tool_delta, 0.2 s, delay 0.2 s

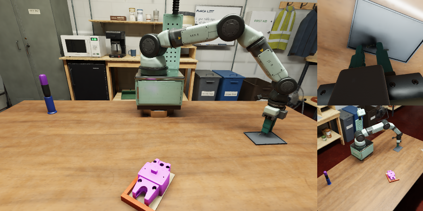R 532 396 639, 0 100 0, -83 0 -56, 26. Camera 1187, 1 41 91, 100 -3 0

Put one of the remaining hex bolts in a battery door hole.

R503500503500500500507
